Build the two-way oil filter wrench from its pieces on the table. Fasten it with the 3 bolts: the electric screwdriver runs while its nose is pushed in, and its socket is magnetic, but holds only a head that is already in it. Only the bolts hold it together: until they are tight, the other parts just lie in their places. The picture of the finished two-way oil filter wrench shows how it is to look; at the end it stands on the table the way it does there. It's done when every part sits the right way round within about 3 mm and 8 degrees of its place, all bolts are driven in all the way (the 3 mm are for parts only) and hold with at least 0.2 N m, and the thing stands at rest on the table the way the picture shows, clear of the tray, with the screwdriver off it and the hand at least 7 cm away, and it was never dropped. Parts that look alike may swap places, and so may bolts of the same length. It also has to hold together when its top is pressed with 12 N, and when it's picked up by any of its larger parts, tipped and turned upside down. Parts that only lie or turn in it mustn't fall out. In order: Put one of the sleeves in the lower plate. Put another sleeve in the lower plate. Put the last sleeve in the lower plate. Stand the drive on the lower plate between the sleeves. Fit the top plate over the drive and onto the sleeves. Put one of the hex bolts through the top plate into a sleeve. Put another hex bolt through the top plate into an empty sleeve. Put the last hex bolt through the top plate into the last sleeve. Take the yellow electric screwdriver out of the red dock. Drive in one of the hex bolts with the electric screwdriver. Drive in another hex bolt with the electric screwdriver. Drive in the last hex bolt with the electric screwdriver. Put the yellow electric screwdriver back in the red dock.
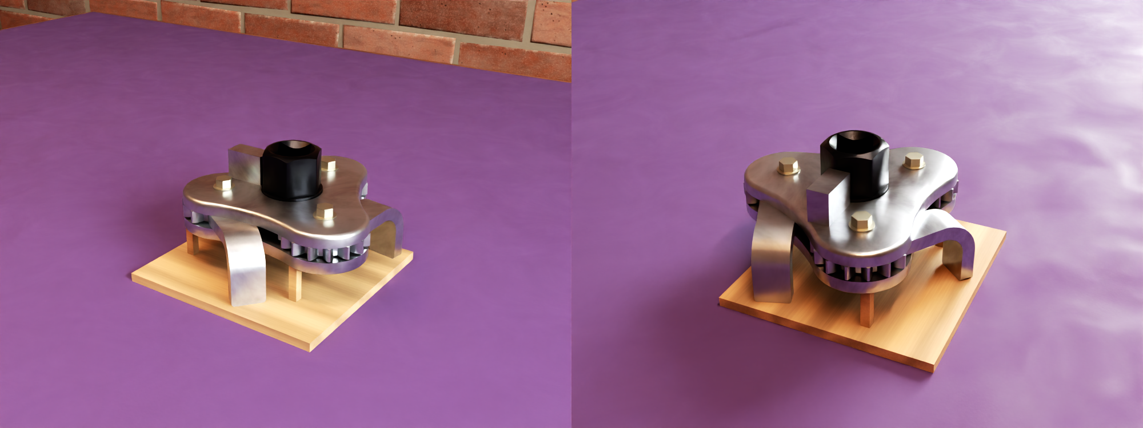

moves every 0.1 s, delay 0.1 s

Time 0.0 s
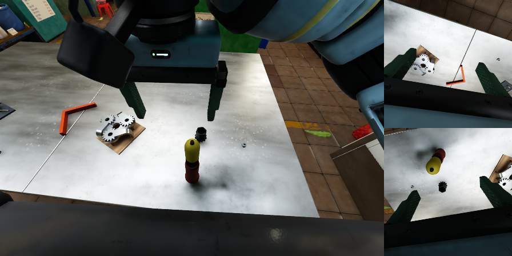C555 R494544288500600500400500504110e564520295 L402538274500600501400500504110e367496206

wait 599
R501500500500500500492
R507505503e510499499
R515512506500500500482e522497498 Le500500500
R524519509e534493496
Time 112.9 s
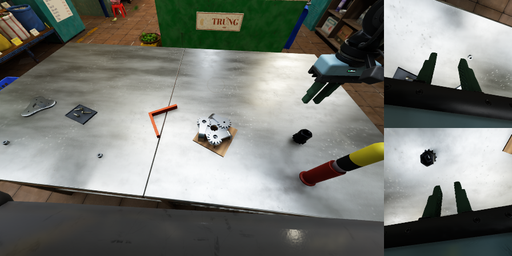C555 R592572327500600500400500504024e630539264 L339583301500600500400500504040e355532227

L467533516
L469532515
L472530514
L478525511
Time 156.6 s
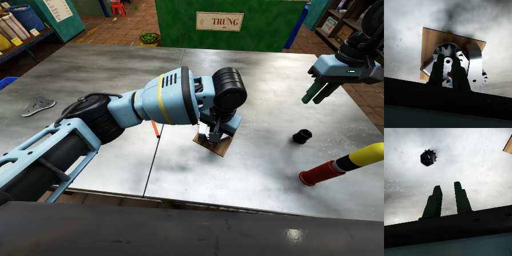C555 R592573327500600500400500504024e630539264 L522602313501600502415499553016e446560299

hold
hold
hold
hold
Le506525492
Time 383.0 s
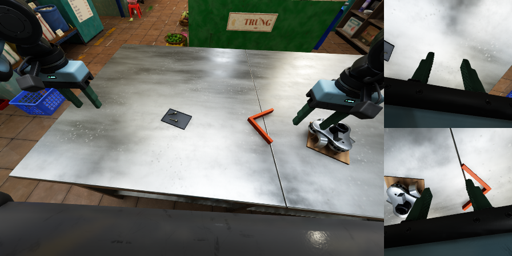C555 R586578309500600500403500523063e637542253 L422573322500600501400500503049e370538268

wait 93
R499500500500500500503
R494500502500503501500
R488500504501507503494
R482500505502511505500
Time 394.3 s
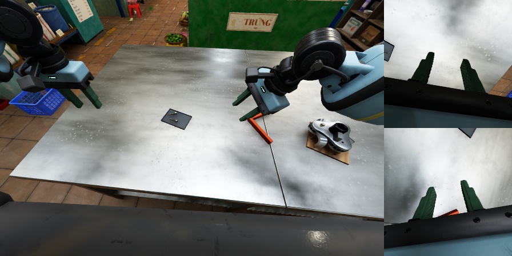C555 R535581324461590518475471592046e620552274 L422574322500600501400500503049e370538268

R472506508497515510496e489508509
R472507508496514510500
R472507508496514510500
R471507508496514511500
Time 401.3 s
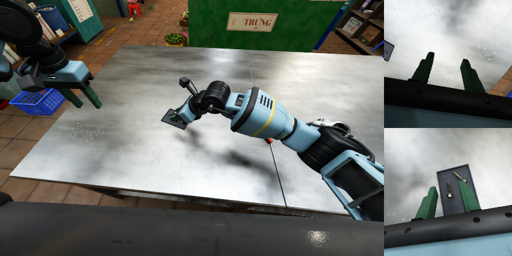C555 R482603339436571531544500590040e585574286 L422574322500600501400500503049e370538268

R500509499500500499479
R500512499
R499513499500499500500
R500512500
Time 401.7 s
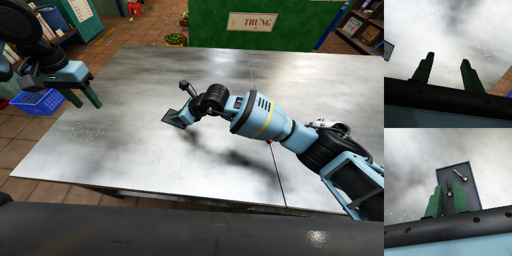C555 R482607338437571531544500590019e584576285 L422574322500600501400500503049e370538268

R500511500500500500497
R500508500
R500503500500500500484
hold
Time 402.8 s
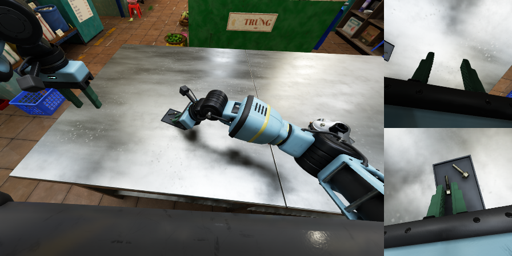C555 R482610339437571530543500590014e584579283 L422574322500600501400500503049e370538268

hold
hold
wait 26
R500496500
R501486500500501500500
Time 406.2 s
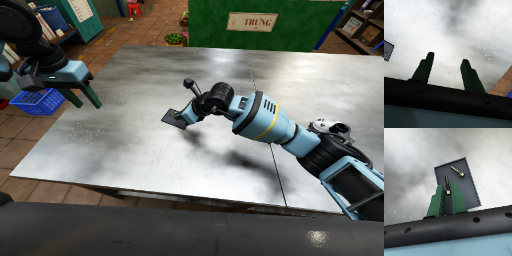C555 R488602337438572531552508585014e588578283 L422573322500600501400500503049e370538268

R526493495488513504500
R527493495488514504500
R526492494488514504500
R525492494489513505500
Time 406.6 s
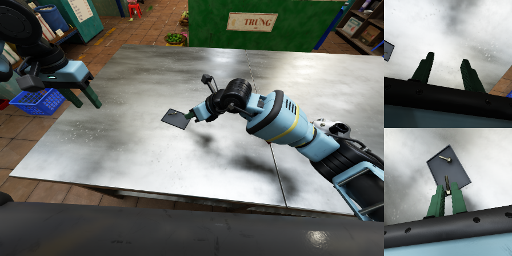C555 R498600335439573530565524572014e594579280 L422573322500600501400500503049e370538268

R526493494489513504500
R526493494488514504500
R526493494488514504500
R526494495489514504500
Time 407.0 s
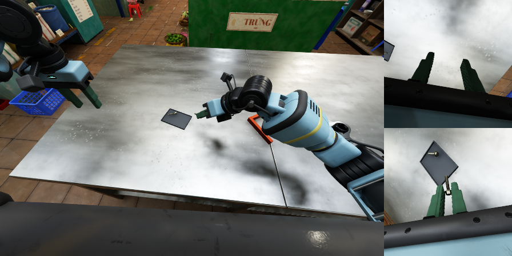C555 R509596333441575530576540551014e602579275 L422573322500600501400500503049e370538268

R526493495489514504500
R526493495489514504500
R526494494489514504500
R526495494489514504500e518494488
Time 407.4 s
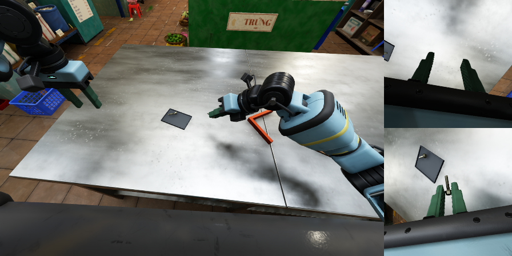C555 R522593330443576530582552523014e611578269 L422573322500600501400500503049e370538268

R526494494489514504500
R526493494489514504500
R526494494489514504500
R526495495489514504500
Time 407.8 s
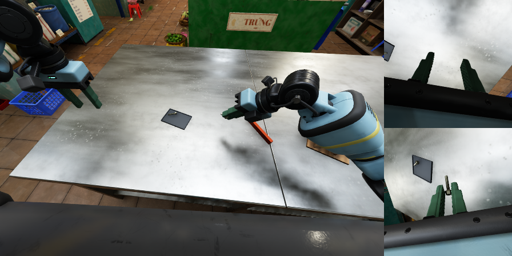C555 R534591327445578530581559496014e619575264 L422574322500600501400500503049e370538268

R526495495489514504500
R526495494490514504500
R526496494490514504500
R526496494489515504500
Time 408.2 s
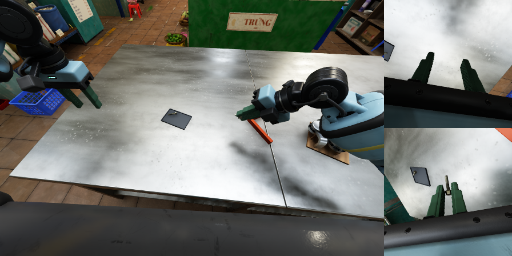C555 R545589325446579529573561470014e625573258 L422574322500600501400500503049e370538268

R526496494489515504500
R526496494490514504500
R526496494490514504500
R526497495490515504500
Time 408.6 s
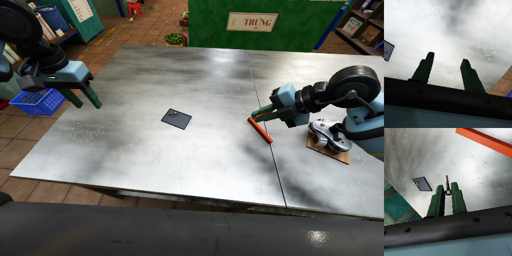C555 R557587322447580528560558445014e631569251 L422574322500600501400500503049e370538268

R526498495490515504500
R526498494490515503500
R526497494490515503500
R526498494490515504500
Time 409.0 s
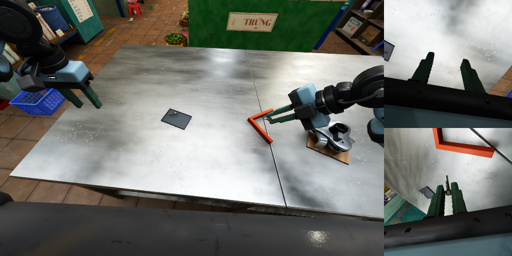C555 R568586320450582528542551425014e636565244 L422574322500600501400500503049e370538268

R526498494491515504500
R526499494491515504500
R526499495490515504500
R526500495490515504500
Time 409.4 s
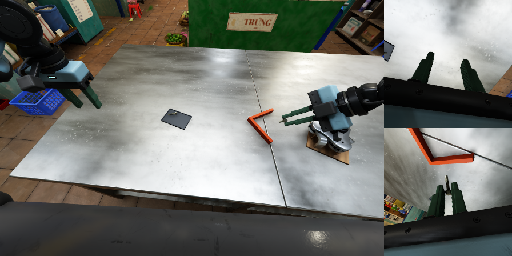C555 R579585318451583527520541411014e641560236 L422574322500600501400500503049e370538268

R526499495491515503500
R526499494491516503500
R526499494491516504500
R526499494491515504500
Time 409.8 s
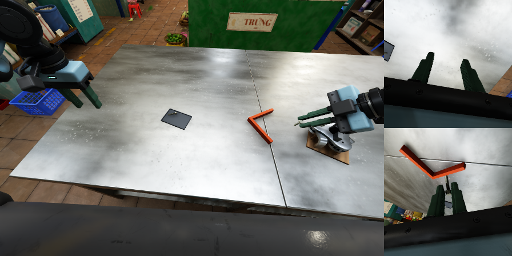C555 R591585315453584527496529404014e644554230 L422574322500600501400500503049e370538268

R526499495491515503500
R526499494491516503500
R527499494491516504500
R528499494491516504500
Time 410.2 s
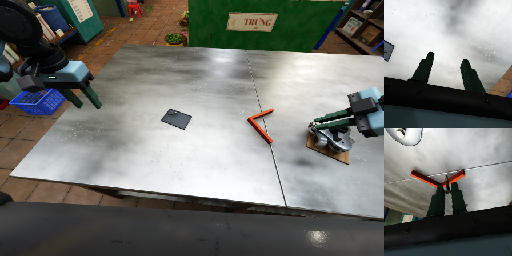C555 R602584313455585527472515405014e646547224 L422574322500600501400500503049e370538268

R531501493492515503500
R538502492493514503500
R544503491494512502500
R544504490495508502500
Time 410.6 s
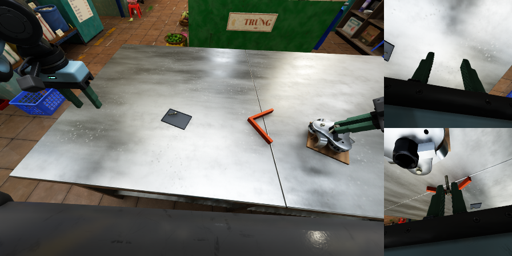C555 R618585309457586527452503412014e647538218 L422574322500600501400500503049e370538268

R536507492497505501500
R522514495498503500500
R510516498
R503511499
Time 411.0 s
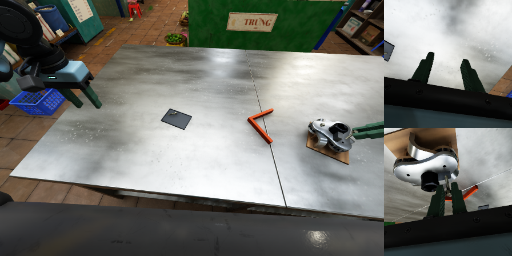C555 R629590307457586526447499415014e647535216 L422574322500600501400500503049e370538268

hold
hold
R500499500
hold
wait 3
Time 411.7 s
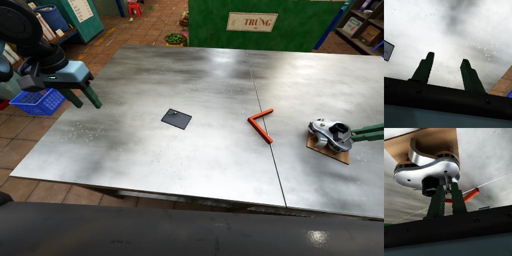C555 R629591307457586526447500415014e647535216 L422574322500600501400500503049e370538268

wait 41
R500501500
R501502499501500500500
R502504499
R502505499
R501506499
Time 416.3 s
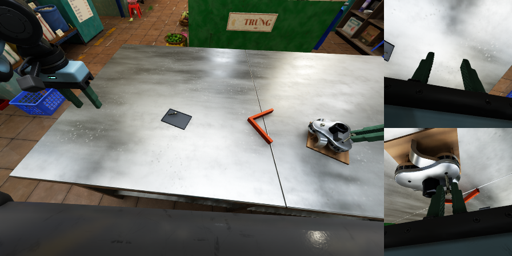C555 R630592307457586527447500415014e647535216 L422574322500600501400500503049e370538268

R500504500
R500502500
R499501501
R499501501501500501500
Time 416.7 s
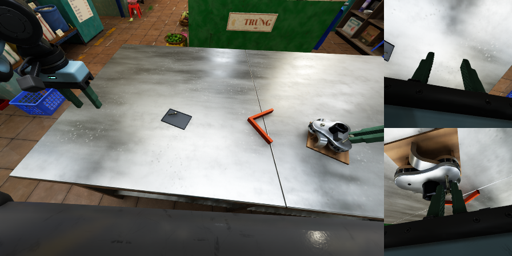C555 R630593307457586527447500415014e647535216 L422574322500600501400500503049e370538268

R500501501502500504500
R501501500504500507500
R502502499505500507500
R502502499504500504500
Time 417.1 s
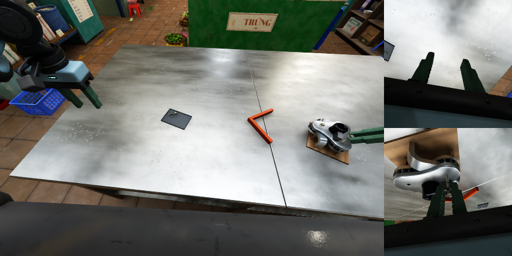C555 R630593306451582530448500415014e647534215 L422574322500600501400500503049e370538268

R502502500502500502500
R501502500
R501503500
R500504500
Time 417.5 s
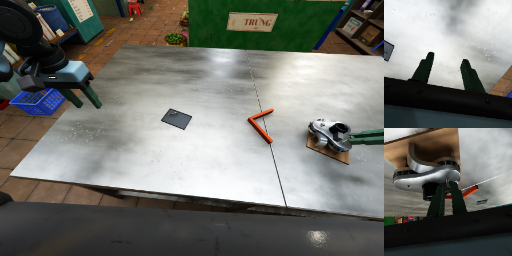C555 R631594306448579532448500415014e647533214 L422574322500600501400500503049e370538268

R500505501
R500505501
R500504500
R500504500
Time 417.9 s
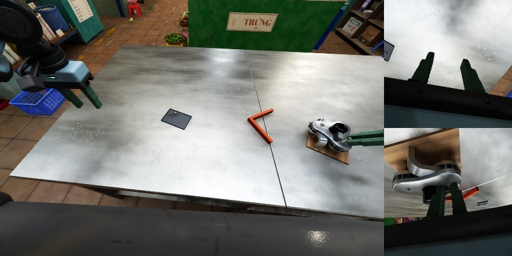C555 R630596306448579532448500415014e647533215 L422574322500600501400500503049e370538268

R500504500
R500504500
R500503500
hold
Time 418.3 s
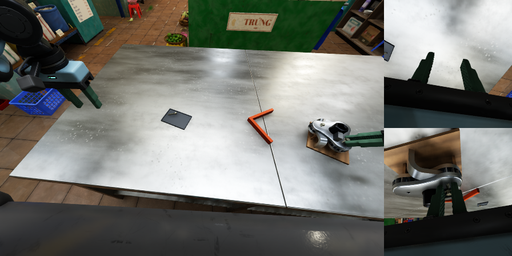C555 R630598306449579532448501415014e647534215 L422574322500600501400500503049e370538268

hold
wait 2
Re499493502
Le500501500
hold
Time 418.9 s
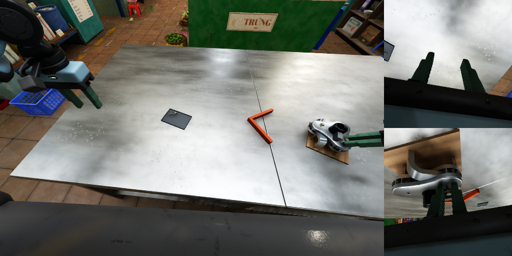C555 R630599307448579532448501415014e647534216 L422575323500600502400500503049e370540268

hold
R500500501
hold
hold
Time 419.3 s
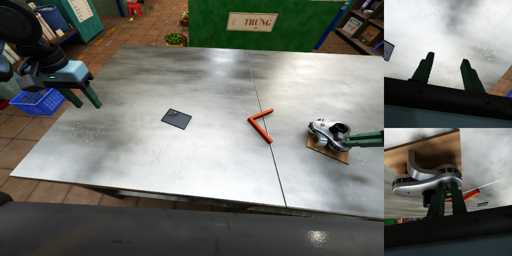C555 R630598306448579532448500415014e647533215 L422574322500600501400500503049e370539268

hold
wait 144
R500500500500500500514
R500500500500500500506
hold
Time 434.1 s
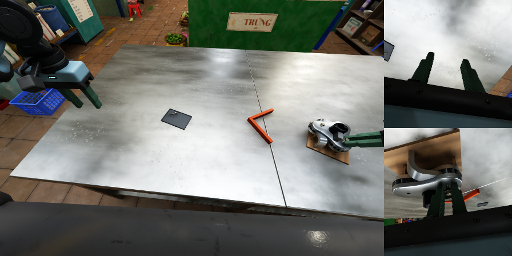C555 R630598306448580532448500415022e647533215 L422574322500600501400500503049e370539268

hold
R501499500
R502490499
R502481498
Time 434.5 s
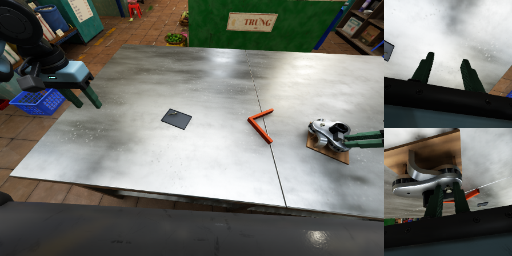C555 R631598306448580532448500415020e647533215 L422574322500600501400500503049e370539268

R493477501500499500500
R480480505500497500503e499495502
R466487510500494499500
R456493512499493499503
